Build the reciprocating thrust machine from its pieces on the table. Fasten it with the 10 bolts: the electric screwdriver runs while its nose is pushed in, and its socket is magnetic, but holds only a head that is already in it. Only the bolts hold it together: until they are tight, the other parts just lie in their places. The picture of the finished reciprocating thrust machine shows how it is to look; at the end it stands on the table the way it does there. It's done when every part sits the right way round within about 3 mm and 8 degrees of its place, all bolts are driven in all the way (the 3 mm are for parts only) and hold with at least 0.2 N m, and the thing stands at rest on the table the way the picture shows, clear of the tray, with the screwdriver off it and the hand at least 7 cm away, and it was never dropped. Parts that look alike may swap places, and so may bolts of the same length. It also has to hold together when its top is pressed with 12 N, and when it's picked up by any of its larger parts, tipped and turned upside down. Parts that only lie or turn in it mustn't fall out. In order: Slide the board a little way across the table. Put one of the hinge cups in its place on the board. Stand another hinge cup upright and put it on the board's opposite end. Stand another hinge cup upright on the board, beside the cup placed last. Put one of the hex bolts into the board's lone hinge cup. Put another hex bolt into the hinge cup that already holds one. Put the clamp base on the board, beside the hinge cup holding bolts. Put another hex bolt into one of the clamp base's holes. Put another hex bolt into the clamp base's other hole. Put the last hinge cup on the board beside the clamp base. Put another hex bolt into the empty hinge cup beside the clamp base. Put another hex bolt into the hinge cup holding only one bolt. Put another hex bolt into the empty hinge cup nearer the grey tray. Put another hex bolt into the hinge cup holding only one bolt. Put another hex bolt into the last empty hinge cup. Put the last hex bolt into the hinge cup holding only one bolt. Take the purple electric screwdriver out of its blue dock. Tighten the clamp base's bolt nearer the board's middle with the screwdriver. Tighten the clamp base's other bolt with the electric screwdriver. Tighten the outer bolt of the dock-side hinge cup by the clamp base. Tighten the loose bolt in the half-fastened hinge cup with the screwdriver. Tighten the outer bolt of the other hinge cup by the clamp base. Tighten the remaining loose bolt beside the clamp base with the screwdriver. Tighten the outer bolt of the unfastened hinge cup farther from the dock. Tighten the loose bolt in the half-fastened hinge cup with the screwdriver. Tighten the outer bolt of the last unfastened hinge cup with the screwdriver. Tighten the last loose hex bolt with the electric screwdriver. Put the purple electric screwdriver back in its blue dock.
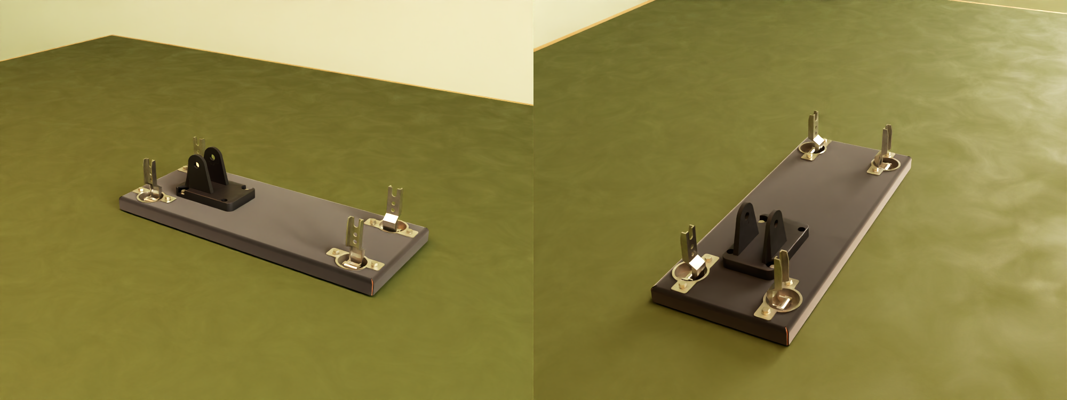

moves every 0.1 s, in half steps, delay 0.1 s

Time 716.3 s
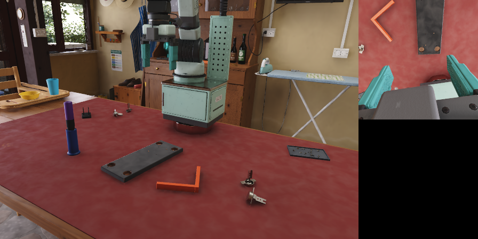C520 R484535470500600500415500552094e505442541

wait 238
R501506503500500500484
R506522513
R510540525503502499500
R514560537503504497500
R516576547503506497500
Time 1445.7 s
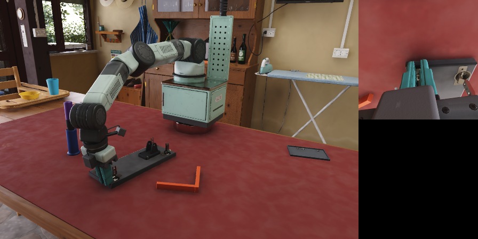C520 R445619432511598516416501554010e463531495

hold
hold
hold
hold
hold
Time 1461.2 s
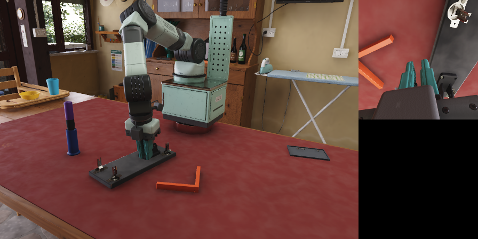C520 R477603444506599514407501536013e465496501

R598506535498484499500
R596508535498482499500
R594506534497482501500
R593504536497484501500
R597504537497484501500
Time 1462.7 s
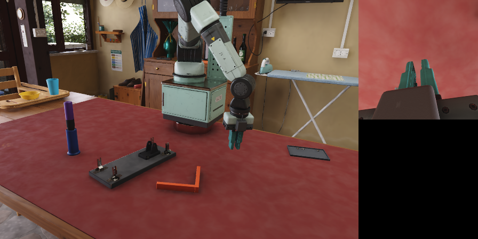C520 R555606472497600508401498490013e512483491

R598504535498482499500
R600506536498484499500
R596506535498484499500
R596504535497482497500
R600502536497482497500
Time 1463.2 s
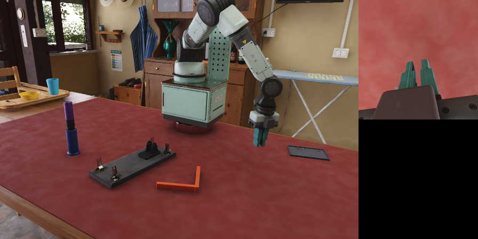C520 R581608482497600505403498474013e532487491

R596502535498484499500e565524510
R595504536498484499500
R598504535497484497500
R600504534497482497500
R602504537499482497500
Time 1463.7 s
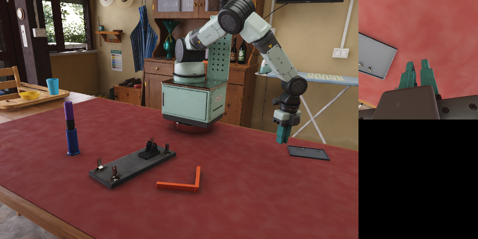C520 R607609491498600503409499459013e550493494

R598506535499482497500
R590506532497484497500e558538522
R578506530497486497500
R560512523499490497500
R538520512498494499500
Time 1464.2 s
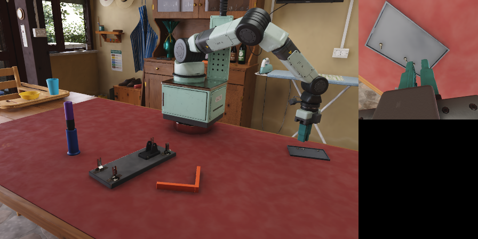C520 R633610501500600501417500445013e569504501

R521526506
R510526502
R503520499
R500514500
R500508500
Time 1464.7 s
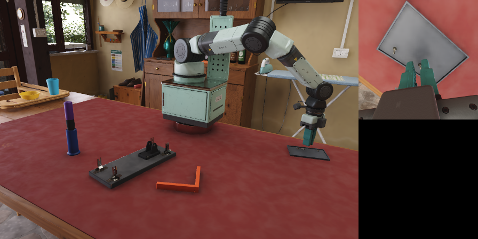C520 R637616502499600500418500443013e572508503

R500506500
hold
hold
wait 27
R500504500
R500508500
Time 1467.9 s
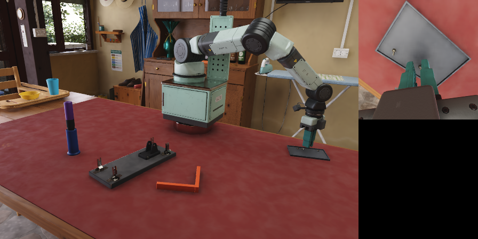C520 R637617502500600500418500443013e573509503

R500510500
R500510500
R498510499
R498510499502498501500
R498510499
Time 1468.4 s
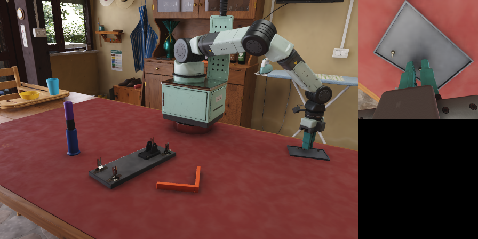C520 R637620502500600500418500443013e573511503

R499510502500500500500
R500508500
R500506500
R500504500
R500504500
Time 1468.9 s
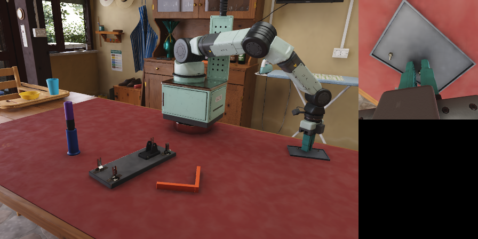C520 R637622502499600501418500443013e573513502

hold
R501502498
R500502500
R500504500
hold
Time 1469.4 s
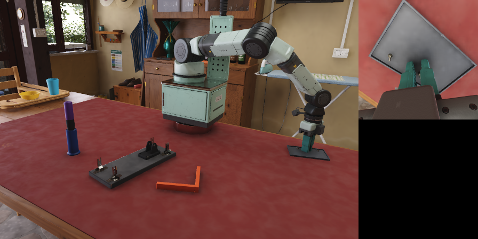C520 R637623502500600501418500443013e574513502

R500500500
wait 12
R500498500
hold
R500500500500500500487
hold
hold
hold
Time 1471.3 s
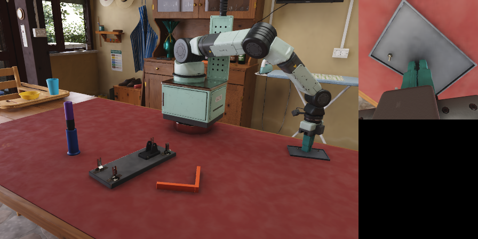C520 R637623502500600501418500443006e574513502

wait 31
R500494500
R500484500
R499480497500508500500
R499486497500522500500
R499494497500538500500
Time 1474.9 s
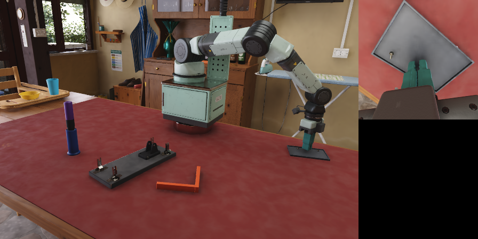C520 R637620502500600500417500445006e573511503

R499498497500552500500
R498500495500562500500
R498500495500564500500
R498500495500566500500e504492506
R498500495500566500500
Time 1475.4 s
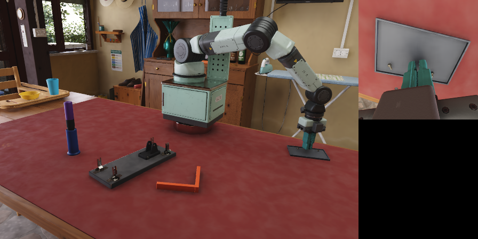C520 R636619501500600501401500489006e575508505

R498500495500564500500
R500502496500556500500
R500504496500546500500
R497504497500530500500
R499504497500516500500
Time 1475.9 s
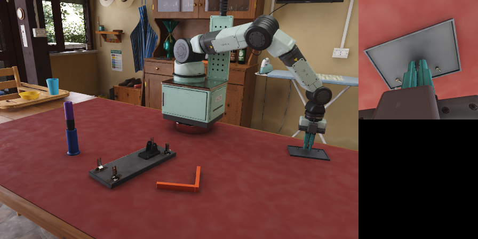C520 R636620499500600501411499545006e577506507

R499506497
R500508500500502500500
R500508500
hold
hold
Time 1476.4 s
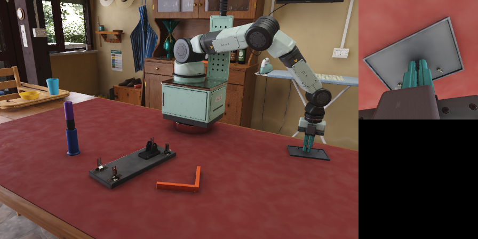C520 R635622499500600501413499549006e577507508

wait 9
R500502500
R500504500
R500504500
R500504500
hold
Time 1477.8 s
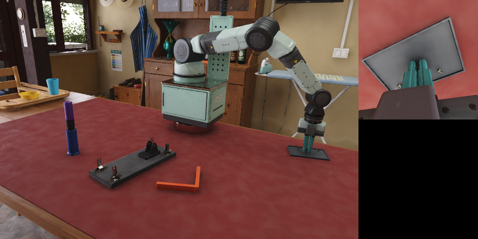C520 R636622499500600501413499549006e577507508

R500502500
R500502500
R500504500
R500500500
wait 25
R500500500500500500514
R500500500500500500507
hold
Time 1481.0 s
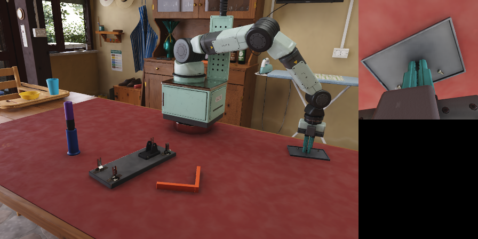C520 R636623499500600501413499549006e578508508

hold
hold
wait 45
R500498500
R500484500
R500470500500498500500
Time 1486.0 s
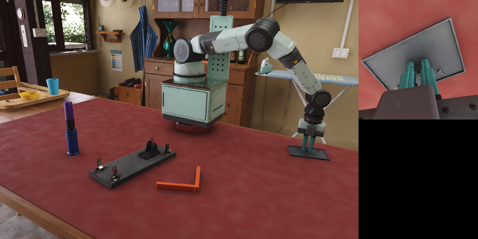C520 R635622499500600501413499549013e577507508

R501470498500488500500
R501478498498472499500
R499482497497454501500
R496482494497442501504
R496480494496436500500
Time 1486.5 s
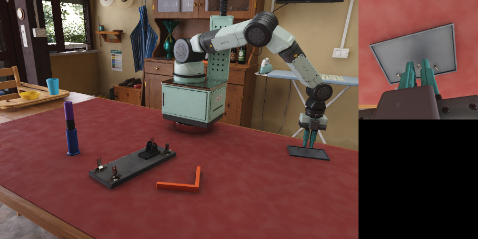C520 R635615498500600499402500521014e575503507

R498478495492432499500
R500478494491432501497e484486492
R498480493490434498500
R498480493491434496500
R501478492489432496500
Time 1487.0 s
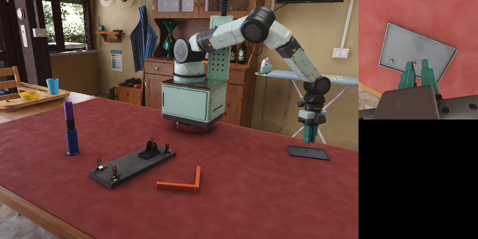C520 R635610497503600492406500465014e571499505

R502478494488434493500
R501480496488434491500
R502480494490436488500e464482482
R503480497490436486500
R503478497491436484500
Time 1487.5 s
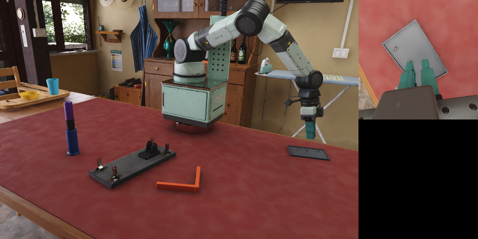C520 R635605495518598488444501417014e565494503

R505478498492436482500
R503478497495436479500
R504478501498436478500e427530449
R503480503500436477500
R502480505503438475500
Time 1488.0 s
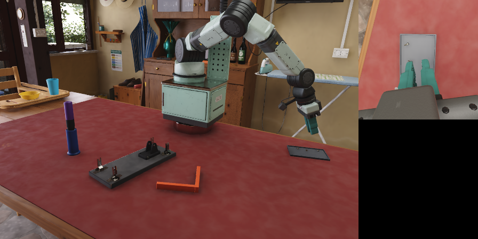C520 R637598495540592501500501400014e550494493

R503478503506436474500
R502478505507438475500
R500478506512438475500
R497476507514438473500
R495476507518440475500e489614496
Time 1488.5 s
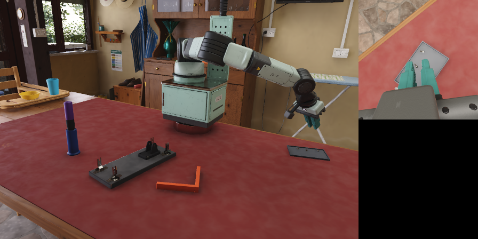C520 R637592497550579535555502416014e530520481

R495478507519442477500
R497484507517454483500
R497488507513466488500
R498492506508478495500
R497496501505486498500
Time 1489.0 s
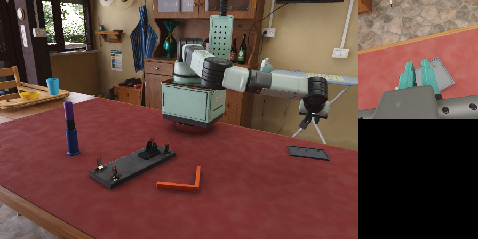C520 R636587498542564565584500446014e533540482

R499498502505492498500
R500498500503494499500
hold
hold
hold
